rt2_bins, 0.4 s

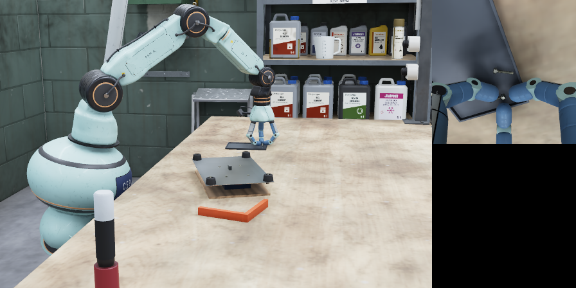R 445 341 764, 1 0 -100, 75 66 1, 15, tips 0 -16 132, 13 7 132, -13 7 131. Base. Camera 685 -1849 1244, -18 96 -21, 98 18 -1

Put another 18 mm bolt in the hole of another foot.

0 128 128 128 128 128 128 245 128 132 128 124 126 128 132 126 127 128 128 128
